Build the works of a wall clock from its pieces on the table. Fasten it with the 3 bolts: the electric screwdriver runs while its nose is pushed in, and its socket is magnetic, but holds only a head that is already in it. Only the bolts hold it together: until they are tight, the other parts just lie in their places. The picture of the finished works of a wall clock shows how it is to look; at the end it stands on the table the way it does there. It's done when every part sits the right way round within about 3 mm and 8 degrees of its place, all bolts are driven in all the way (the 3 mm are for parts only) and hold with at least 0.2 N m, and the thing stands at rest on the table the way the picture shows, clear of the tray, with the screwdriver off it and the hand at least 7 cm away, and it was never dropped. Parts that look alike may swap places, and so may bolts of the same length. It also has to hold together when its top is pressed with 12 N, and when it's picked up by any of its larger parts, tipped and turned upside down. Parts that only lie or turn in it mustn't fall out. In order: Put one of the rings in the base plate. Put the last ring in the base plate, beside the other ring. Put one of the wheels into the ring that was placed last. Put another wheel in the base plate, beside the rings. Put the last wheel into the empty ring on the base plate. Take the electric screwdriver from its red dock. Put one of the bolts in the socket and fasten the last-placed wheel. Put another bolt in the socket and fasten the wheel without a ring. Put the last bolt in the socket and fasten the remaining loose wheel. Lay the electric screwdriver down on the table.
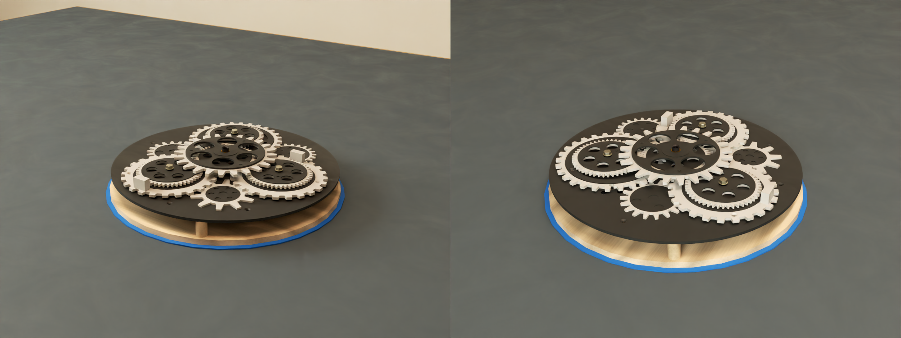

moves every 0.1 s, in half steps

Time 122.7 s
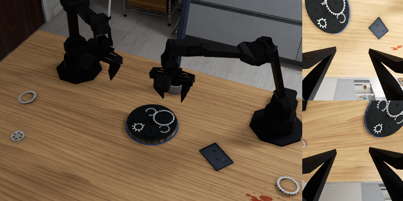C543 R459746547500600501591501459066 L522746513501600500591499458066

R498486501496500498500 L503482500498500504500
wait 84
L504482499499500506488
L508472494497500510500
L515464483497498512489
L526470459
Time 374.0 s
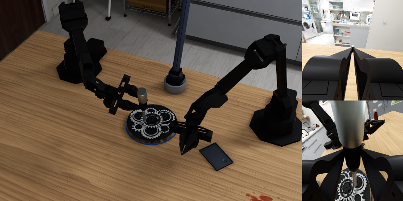C543 R496751514593524471465527410030 L534768463475514404403500525002

R564362433460520511500 L436462587500526510500
R558352441461522506500 L437460588500526510500
R551350449462522500500 L442458590502526509500
R544352459463520496500 L444458591502526509500
R536366471467518493500 L448454592502526509500
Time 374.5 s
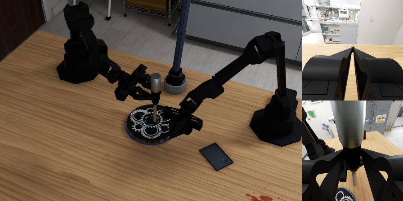C543 R507729503586522454451504413029 L523768480460517410409501541002

R528382480471514492500 L451450590500524510500
R520404489478510492500 L459444576500520510500
R512422496484508492500 L468438559500516510500
L480436539
L489436524502508512500
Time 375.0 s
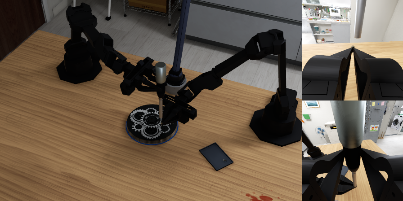C543 R511717499583515446446496416029 L516765494449518416415501552002

L496442514
R498462504 L498448507
L498454504
hold
hold
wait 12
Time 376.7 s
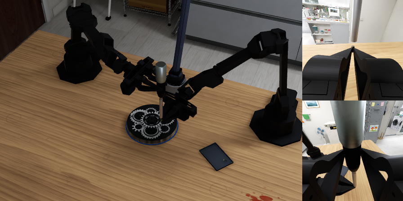C543 R511717499582515445445496416029 L516763495448518417415500553002

hold
hold
hold
hold
hold
hold
hold
hold
hold
hold
hold
hold
hold
hold
hold
L500462503499500508500
hold
hold
L498460501
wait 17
L498460501499500511500
L498456501494500512500
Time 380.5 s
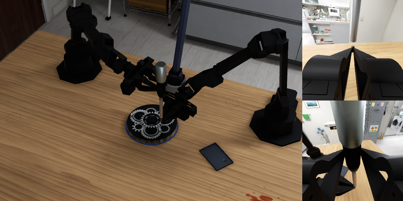C543 R511717499582515445445495416029 L516763495448519417415500553002

L497452500493500513500
L497448500491500515500
L497450500491500515500
L497452500
L497456500493500511500
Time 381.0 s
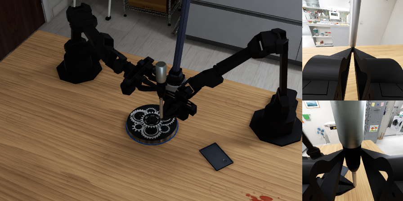C543 R511717499582515445445495416029 L516760494448514416415500553002

R498468507495500497500 L498458501
R499474506496500498500 L500456500493500511500
R499482506497500500500 L500454500
R500496503498498501500 L500450500492500512500
R503514500502498503500 L500440500490500513500
R503532498504498505500 L500428500490500516500
R503546495508498507500 L500422497489500519500
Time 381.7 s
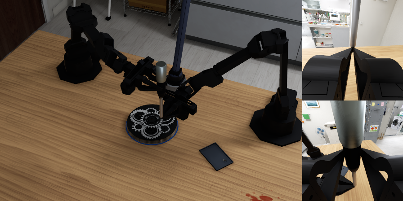C543 R511717499582515445445495416029 L516760495448512416415500552002

R505550496 L499422498
R503532498505498503500 L497432500492502516500
R500508500500498503500 L496446501494502512500
R497484502496500501500 L495458504497502510500
R495468507493500498500 L495466504499502508500
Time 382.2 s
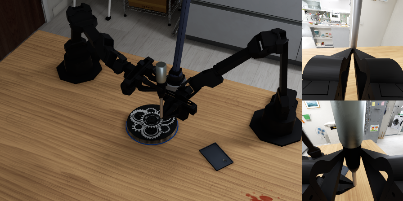C543 R511717499583515446446496416029 L516759494448512415415500552001

R495464507 L495466504
hold
L495464504496502508500
hold
hold
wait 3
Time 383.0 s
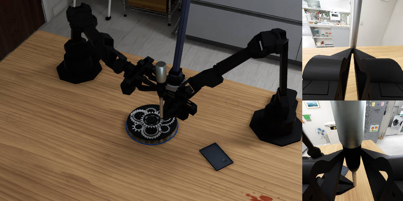C543 R511717499583515446446496416029 L516760494448513415415499552001

hold
hold
hold
hold
hold
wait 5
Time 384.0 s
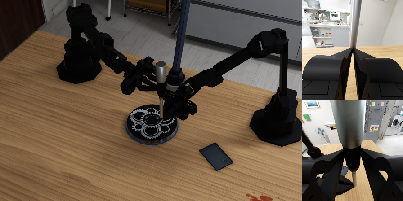C543 R511717499583515446446496416029 L516760495448513416415500552001

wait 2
R497470505 L497464502496502508500
R497486502497500500500 L496454501495502509500
R500510500501500502500 L497440500493502513500
R503540498505498506500 L499424498490500516500
R506566495509498508500 L500410497488500520500
R505568493510498510500 L503408498489500522500
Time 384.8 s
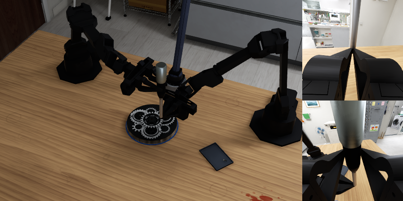C543 R511718499583516446446495416029 L516759495448512416415500553001

R505558493509498508500 L503414498
R500520500502500503500 L502434499492500516500
R496480508496500498500 L502458499496502511500
R495466509495500497500 L499466498499502508500
R495462509 L497468500
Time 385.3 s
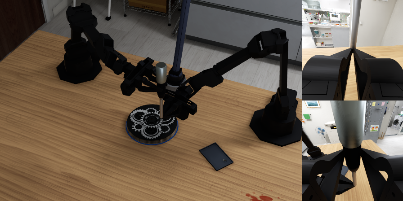C543 R511718499583515446446495416029 L516760495448513416415500552002

R495464509495502497500
hold
hold
R496464511493500498500
hold
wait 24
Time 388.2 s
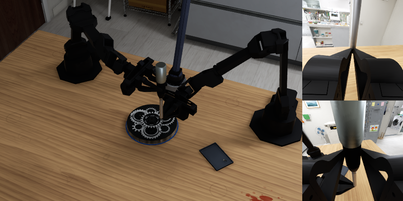C543 R511717499582515445445496416029 L516760495448513416415500553002

L498464501496502508515
L498464501496502508513
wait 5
L501466502
hold
R496462511 L505466503
R496460511 L511468507498500507500
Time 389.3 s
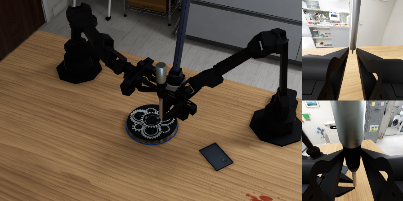C543 R511718499582515445445495416029 L516760495447512416415500553015

R497456512 L521470517498498507500
R498450514493498495500 L532472528501498507507
R501442527492494493500 L542478533503494510500
R505436545491490495500 L551484531508490514500
R510454564492484496500 L560490511517480522500
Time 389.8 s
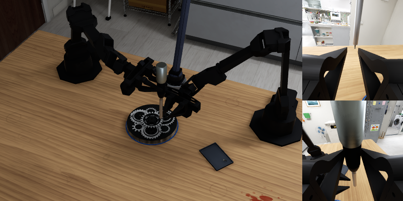C543 R511718500583516447447495415029 L521761499449514415414499551022

R516482587493478501500 L567494482528470529500
R518498606492472499500 L572494458537460540500
R520510617492468499500 L576490444541450549500
R518518622492468496500 L578492440542444553500
R515522624492468493500 L578496443542442553500
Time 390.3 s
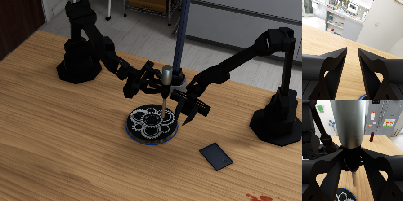C543 R516733515590522463463494407030 L534765493469526409407471523022

R509520626491470489500 L577500449541442554500
R500516628490472485500 L575502456539440556500
R492512624489476483500 L574502461538438557500
R490506616491480482500 L571498467535436557500
R491512594492486483500 L570496472533436558500
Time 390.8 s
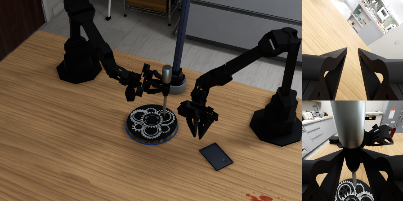C543 R517749536596519480481493402030 L549772485495546411422443475022

R497526567496492488500 L567498478531436558500
R498524542498496491500 L563500483528434557500
R499510524 L558504489526434556500
R500498513 L552504494525432554500
R502492509 L547504498525432554500
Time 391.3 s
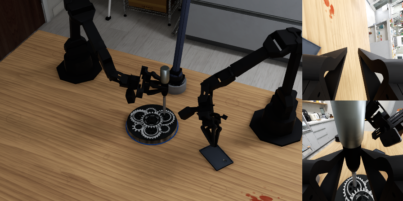C543 R517758544597516484484493401029 L562777482514565425463433435022

L541504503522430554500
L535506505522430554500
L532512511521430552500
L531518516520430551500
L529522520517428547500
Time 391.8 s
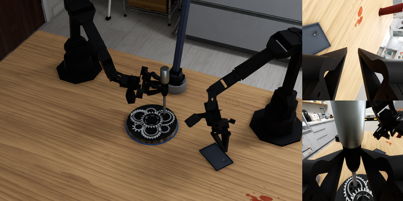C543 R517758545597516483484494401029 L570783484523582447519443420022

L529526523518426545500
L525524521517424543500
L519522521515424542500
L513516520514424540500
L508512519514422537500
